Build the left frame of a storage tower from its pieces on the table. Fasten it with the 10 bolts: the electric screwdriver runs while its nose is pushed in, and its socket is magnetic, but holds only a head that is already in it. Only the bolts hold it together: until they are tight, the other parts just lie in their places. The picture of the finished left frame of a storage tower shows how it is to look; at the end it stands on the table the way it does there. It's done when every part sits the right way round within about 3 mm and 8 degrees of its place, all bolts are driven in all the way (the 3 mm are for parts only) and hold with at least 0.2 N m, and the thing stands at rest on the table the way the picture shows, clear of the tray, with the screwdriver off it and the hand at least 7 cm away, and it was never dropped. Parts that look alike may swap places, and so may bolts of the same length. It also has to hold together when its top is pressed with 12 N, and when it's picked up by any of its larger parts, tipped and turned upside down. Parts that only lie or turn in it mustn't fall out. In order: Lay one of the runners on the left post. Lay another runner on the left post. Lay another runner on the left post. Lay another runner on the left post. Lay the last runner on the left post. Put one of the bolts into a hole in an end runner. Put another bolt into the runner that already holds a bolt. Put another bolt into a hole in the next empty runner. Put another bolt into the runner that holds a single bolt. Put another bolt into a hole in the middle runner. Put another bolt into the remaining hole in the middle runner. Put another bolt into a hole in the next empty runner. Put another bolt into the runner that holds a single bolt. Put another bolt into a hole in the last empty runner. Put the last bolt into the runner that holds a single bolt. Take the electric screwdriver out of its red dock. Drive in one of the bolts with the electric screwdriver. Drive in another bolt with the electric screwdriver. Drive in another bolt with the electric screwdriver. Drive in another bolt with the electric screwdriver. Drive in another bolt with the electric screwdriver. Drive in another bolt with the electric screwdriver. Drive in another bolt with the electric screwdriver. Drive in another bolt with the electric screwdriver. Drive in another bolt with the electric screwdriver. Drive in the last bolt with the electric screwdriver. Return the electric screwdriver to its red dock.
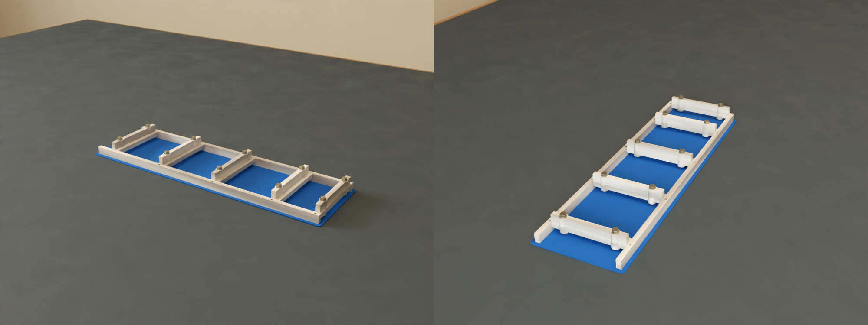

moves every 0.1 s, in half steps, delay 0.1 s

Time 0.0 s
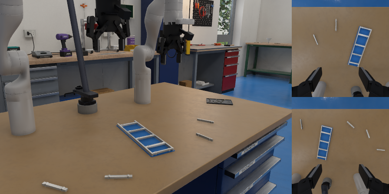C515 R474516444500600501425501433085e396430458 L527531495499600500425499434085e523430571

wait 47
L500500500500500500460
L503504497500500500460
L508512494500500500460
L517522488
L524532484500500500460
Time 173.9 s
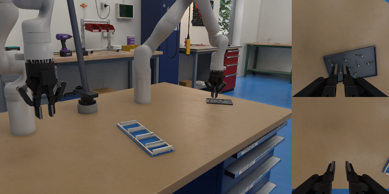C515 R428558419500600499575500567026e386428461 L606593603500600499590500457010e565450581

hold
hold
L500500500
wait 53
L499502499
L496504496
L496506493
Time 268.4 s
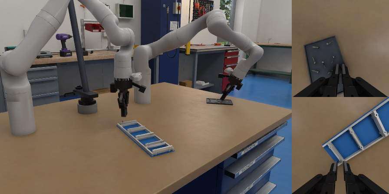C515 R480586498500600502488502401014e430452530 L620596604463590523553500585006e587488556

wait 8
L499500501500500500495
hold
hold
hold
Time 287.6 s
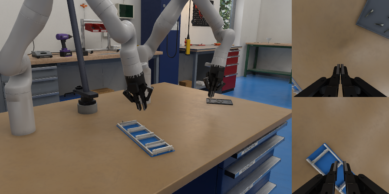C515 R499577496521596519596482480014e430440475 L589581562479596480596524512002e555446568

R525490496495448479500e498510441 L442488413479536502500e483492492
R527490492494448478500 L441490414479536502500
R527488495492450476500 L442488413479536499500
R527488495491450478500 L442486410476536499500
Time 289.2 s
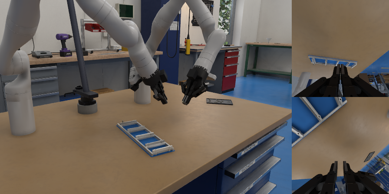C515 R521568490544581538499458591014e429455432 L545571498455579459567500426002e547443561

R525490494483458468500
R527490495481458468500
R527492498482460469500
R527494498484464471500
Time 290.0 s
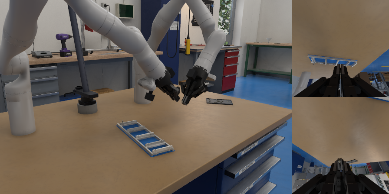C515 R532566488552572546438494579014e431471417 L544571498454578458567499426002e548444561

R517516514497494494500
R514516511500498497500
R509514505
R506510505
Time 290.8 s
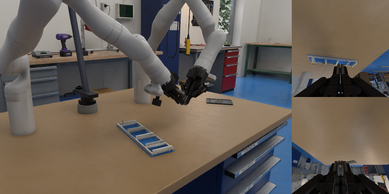C515 R537571491553570548434500575014e436476417 L544571498454578458567499426002e548444561

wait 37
R501500501
R502502504
R503504506
R503504506
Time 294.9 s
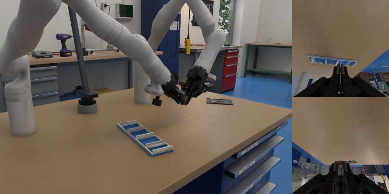C515 R537571492554570548434500575014e436476417 L544571498454578458567499426002e548444561

R503504503
R501504501
hold
hold
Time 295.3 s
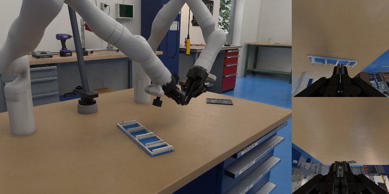C515 R538572492553570548434500575014e437476418 L544571498454578458567499426002e548444561

R501500501500500500486
hold
hold
hold
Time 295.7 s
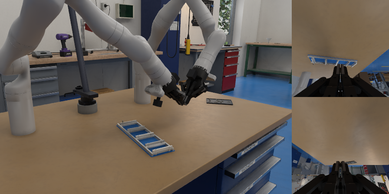C515 R538572493554570548434500575006e438476418 L544571498454578458567499426002e548444561

hold
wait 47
L500500500501500499514
L500500500501500499504
L501500499500500500500
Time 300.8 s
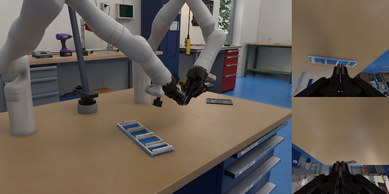C515 R538572493554570548434500575006e438476418 L544571498455579459567499426002e548444561

hold
L500500500
hold
hold
R499498499 L501496501
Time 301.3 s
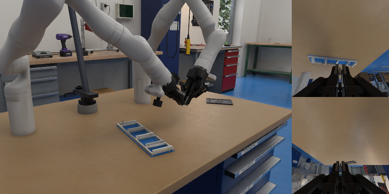C515 R538572493553570548434500575006e438476418 L544571498454579458567499426010e548444561

L504494504
R497494497 L510490510500498500503
R494492497497498500500 L516488518503498500503
R492490503494494497500e494492503 L524488530504496498503
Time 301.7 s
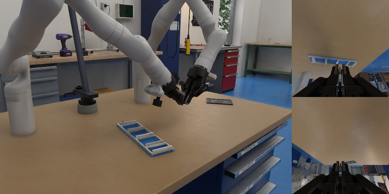C515 R538571492553570548434500575006e437476418 L545570499455579458567499426010e547443562

R490492513490490496500 L531492540507494498503
R489492523483484495500 L540496554511492500503e492492512
R490490534477478492500 L549500565514488497503
R490494548473470491500 L553508575517486497497
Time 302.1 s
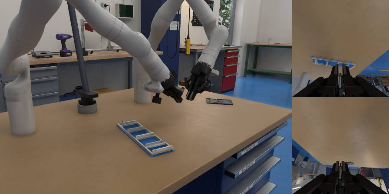C515 R536569495552572546428507569006e437473421 L552568507457581460570503429012e546441565

R493498560469464490500 L555514585518484498500
R495502567467460488500 L559516589518482495500
R494502568464458488500 L559516592520482494500
R489504564466458490500 L559516592520482494500
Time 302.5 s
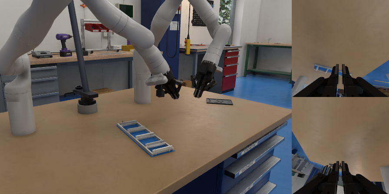C515 R534568506546578542415526545006e442468432 L564570524464587466579508439008e546440569

R486502561467456491500e530496550 L561518590520480494500e509504503
R485504551467454491500 L561518590520480494500
R480508544469452492500 L559518589518480492500
R478508535470452494500 L561518587517480491500
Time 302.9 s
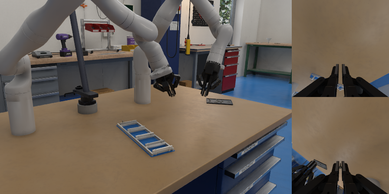C515 R532569519539585536408539507006e449466443 L577574544472592474587513452008e548440571

R475508523470452494500 L558520587517480494500
R472506515472452495500 L559520586517480491500
R469504512473450497500 L559518586517480491500e521514501
R471504511474450498500 L559518586515480490500
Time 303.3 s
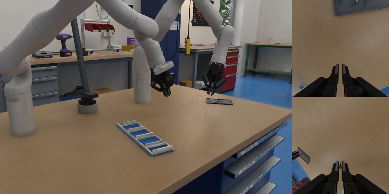C515 R527571524532590530415541466006e452468448 L590578563481596481594512468008e553442573

R469506509474450498500 L558520587515480490500
R470506505476450499500 L559520589515478490500
R468506505477448501500 L559520589514478491500e533522506
R466508498479448502500 L556522583512480490500
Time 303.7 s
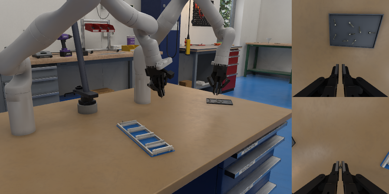C515 R521571526523595523436533430006e455469451 L602582581490599490598508484008e559446575

R463510487479448502500 L550526575511484488500
R458514477480446503500 L542528564508486491500
R455516469480446503500e505516486 L536528553507488493500
R455518458482446505500 L525526535505492494500
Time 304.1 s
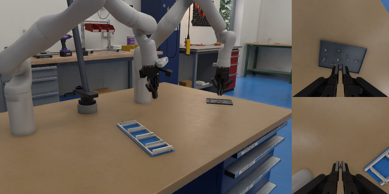C515 R513573525514598516469519407006e457472451 L613587598498600496600502497008e566451578

R452520452483446506500 L516524521504494496500
R450520451486448509500 L509518511
R450520451486450509500 L503514503
R456522456487456507500
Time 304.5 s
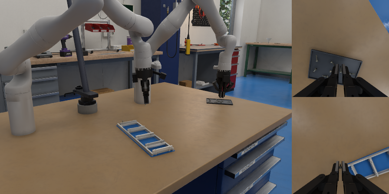C515 R503577515506600508508507401006e456474445 L617593603500600499600500502008e570455579

R461524463490462507500
R468526473493470507500
R477526478496478504500 L500500500
R485524486497486503500
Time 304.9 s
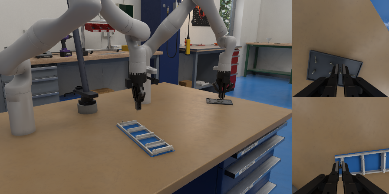C515 R494582508499600502536502407006e456477441 L617593603500600499600500502008e571455579

R493520493499492501500
R496516499
R499512501
R500508500
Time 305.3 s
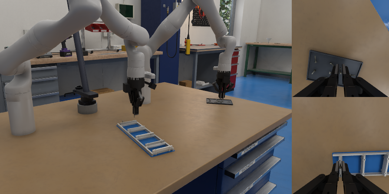C515 R492587506498600501543501410006e457480440 L617593603500600499600500502008e571455579

hold
R500500500
R501498501
hold
hold
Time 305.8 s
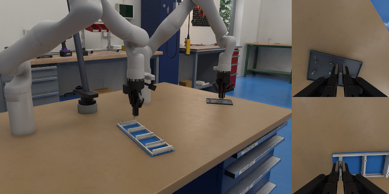C515 R492588506498600501543501410006e457480440 L617593603500600499600500502008e571455579

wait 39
R500502500
R499506501
R497510503
R499510501
